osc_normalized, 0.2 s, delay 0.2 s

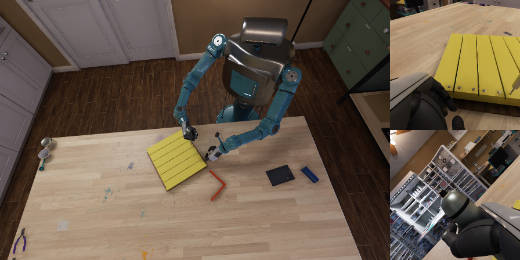R 643 14 227, -20 98 -1, 98 20 -4, 0, tips 35 64 103, 20 37 68, 6 37 68. L 636 68 58, -13 -60 -79, -96 -13 26, 3, tips 18 -34 106, 18 -61 108, 6 -43 74. Base. Camera 955 301 1157, -32 -32 -89, -62 78 -6

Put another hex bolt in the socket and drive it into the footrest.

[-0.005, 0.009, -0.018, 0.000, 0.000, 0.000, 1.00, 0.000, 0.000, 0.000, 0.000, 0.000, 0.000, 0.000, 0.000, 0.000, 0.000, 0.000, 0.000, 0.000, 0.000, 0.000, 0.93, 0.000, 0.000, 0.000, 0.000, 0.000, 0.000, 0.000, 0.000, 0.000, 0.000, 0.000, 0.000]
